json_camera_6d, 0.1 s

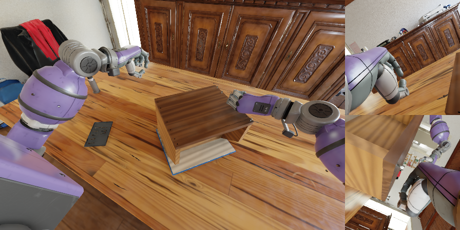R 233 -71 510, -14 -52 84, -99 10 -10, 0, tips 18 40 106, 19 53 108, 7 43 71, -10 41 63. L -103 -169 517, 35 30 89, -40 91 -15, 2, tips 18 -34 106, 18 -59 108, 6 -43 74, -10 -40 66. Base. Head 28 46. Camera 554, 0 -70 -72
{"right": {"position": [0.233, -0.071, 0.510], "rotation": [0.031, 0.845, 0.533, -0.990, 0.101, -0.101], "gripper": 0.000, "thumb": [0.018, 0.040, 0.106], "index": [0.019, 0.053, 0.108], "middle": [0.007, 0.043, 0.071], "ring": [-0.010, 0.041, 0.063]}, "left": {"position": [-0.103, -0.169, 0.517], "rotation": [0.848, 0.296, -0.439, -0.395, 0.906, -0.154], "gripper": 0.002, "thumb": [0.018, -0.034, 0.106], "index": [0.018, -0.059, 0.108], "middle": [0.006, -0.043, 0.074], "ring": [-0.010, -0.040, 0.066]}, "base": [0.000, 0.000, 0.000], "head": [0.481, 0.797]}

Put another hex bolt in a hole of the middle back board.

{"right": {"position": [0.232, -0.071, 0.510], "rotation": [0.029, 0.855, 0.518, -0.991, 0.093, -0.097], "gripper": 0.000, "thumb": [0.018, 0.041, 0.105], "index": [0.020, 0.051, 0.107], "middle": [0.007, 0.043, 0.071], "ring": [-0.010, 0.041, 0.063]}, "left": {"position": [-0.103, -0.169, 0.517], "rotation": [0.848, 0.296, -0.439, -0.395, 0.906, -0.154], "gripper": 0.002, "thumb": [0.018, -0.034, 0.106], "index": [0.018, -0.059, 0.108], "middle": [0.006, -0.043, 0.074], "ring": [-0.010, -0.040, 0.066]}, "base": [0.000, 0.000, 0.000], "head": [0.481, 0.797]}
